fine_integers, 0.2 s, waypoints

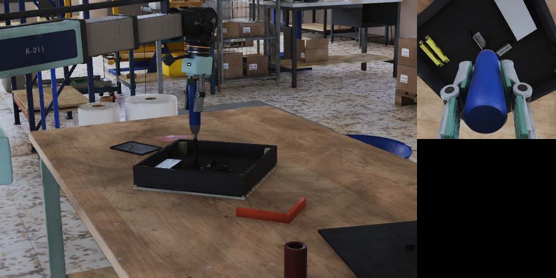R 684 315 209, -14 -4 -99, -25 97 -1, 31. Base. Camera 16 -1396 583, 37 90 -25, 92 -39 -2
68364,31487,20930,3774,-29769,404,3106,0,0,0

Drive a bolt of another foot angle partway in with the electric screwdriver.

68556,31155,21284,3772,-29778,400,2152,0,-1,0
